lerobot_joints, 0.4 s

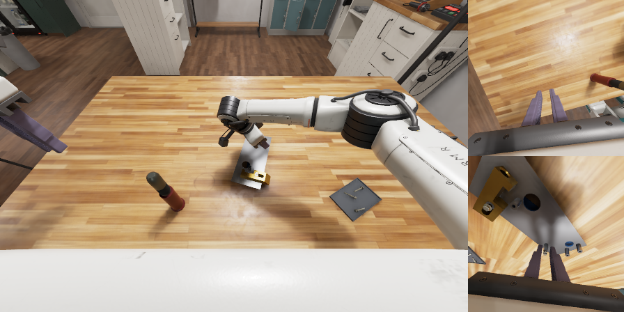R joints 80 5 -103 71 -120 98 133, 546 -120 43, 25 -51 -83, 89 45 -1, 20. L joints 72 80 -52 106 93 -110 17, 381 442 232, 0 0 -100, -14 -99 0, 20. Torso joints 332. Base. Head 0 55. Camera 142 0 530, 57 0 -82, 0 -100 0
{"right_j1.pos": 80.3, "right_j2.pos": 5.2, "right_j3.pos": -102.6, "right_j4.pos": 71.3, "right_j5.pos": -120.0, "right_j6.pos": 98.2, "right_j7.pos": 132.8, "right_grip.pos": 16, "left_j1.pos": 71.7, "left_j2.pos": 80.3, "left_j3.pos": -51.8, "left_j4.pos": 106.1, "left_j5.pos": 92.9, "left_j6.pos": -110.2, "left_j7.pos": 17.1, "left_grip.pos": 16, "t1.pos": 331.7, "forward.pos": 0.0, "left.pos": 0.0, "turn_left.pos": 0.0, "pan.pos": 0.0, "tilt.pos": 55.0}

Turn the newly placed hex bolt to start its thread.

{"right_j1.pos": 81.3, "right_j2.pos": 16.5, "right_j3.pos": -96.9, "right_j4.pos": 79.8, "right_j5.pos": -114.3, "right_j6.pos": 89.5, "right_j7.pos": 119.3, "right_grip.pos": 16, "left_j1.pos": 71.7, "left_j2.pos": 80.3, "left_j3.pos": -51.8, "left_j4.pos": 106.1, "left_j5.pos": 92.8, "left_j6.pos": -110.3, "left_j7.pos": 17.1, "left_grip.pos": 16, "t1.pos": 331.7, "forward.pos": -0.2, "left.pos": 0.0, "turn_left.pos": 0.0, "pan.pos": 0.0, "tilt.pos": 55.0}
